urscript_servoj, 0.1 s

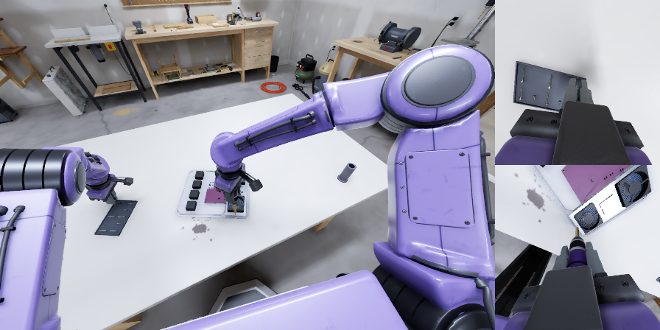R joints 135 14 49 110 -32 -67 35, 418 -36 172, 0 0 -100, 78 -63 0, 32. L joints 113 1 -26 72 26 -45 69, 586 457 42, 5 27 -96, 98 -19 0, 9. Torso joints 701. Base. Camera 127 -17 654, 64 -15 -75, -22 -97 0
servoj([2.3632, 0.2459, 0.8598, 1.9244, -0.5627, -1.1677, 0.6070]) # right
rq_move(168) # right
servoj([1.9759, 0.0118, -0.4582, 1.2565, 0.4586, -0.7799, 1.2037]) # left
rq_move(231) # left
set_torso([0.701])
set_base([0.000, 0.000, 0.0000])

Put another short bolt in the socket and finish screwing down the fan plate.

servoj([2.3605, 0.2447, 0.8579, 1.9254, -0.5688, -1.1615, 0.6062]) # right
rq_move(255) # right
rq_move(230) # left
